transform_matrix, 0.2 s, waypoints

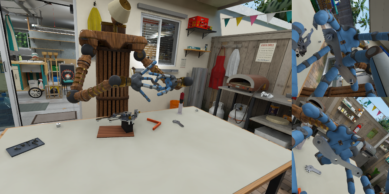R 587 214 356, -1 100 -2, 99 1 -14, 172, tips 0 -96 179, 146 0 158, 0 95 179, -146 0 158. L 579 221 350, -4 -100 -6, 51 -7 86, 20, tips 0 19 163, 115 0 177, 0 -21 163, -115 0 177. Base. Camera 1548 -196 540, -90 33 -27, 33 94 7
right matrix: 0.138 0.990 -0.012 0.587 0.025 0.008 1.000 0.214 0.990 -0.138 -0.023 0.356; gripper: 0.172; thumb: 0.000 -0.096 0.179; index: 0.146 0.000 0.158; middle: 0.000 0.095 0.179; ring: -0.146 0.000 0.158
left matrix: 0.862 0.506 -0.039 0.579 -0.004 -0.070 -0.998 0.221 -0.507 0.860 -0.059 0.350; gripper: 0.020; thumb: 0.000 0.019 0.163; index: 0.115 0.000 0.177; middle: 0.000 -0.021 0.163; ring: -0.115 0.000 0.177
base: 0.000 0.000 0.000

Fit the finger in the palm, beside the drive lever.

right matrix: 0.138 0.990 -0.011 0.587 0.024 0.008 1.000 0.215 0.990 -0.138 -0.023 0.356; gripper: 0.170; thumb: 0.000 -0.094 0.179; index: 0.146 0.000 0.157; middle: 0.000 0.094 0.179
left matrix: 0.862 0.505 -0.039 0.579 -0.004 -0.070 -0.998 0.221 -0.507 0.860 -0.059 0.351; gripper: 0.006; thumb: 0.000 0.013 0.159; middle: 0.001 -0.010 0.155
